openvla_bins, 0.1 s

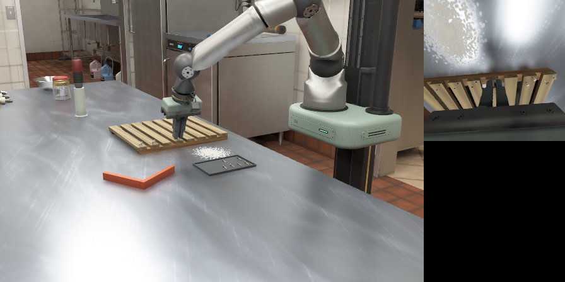R -104 -22 1438, -15 83 54, -87 15 -48, 6. Base. Camera 455, 0 -95 -30

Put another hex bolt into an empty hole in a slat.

129 129 127 138 126 133 0 128 128 128
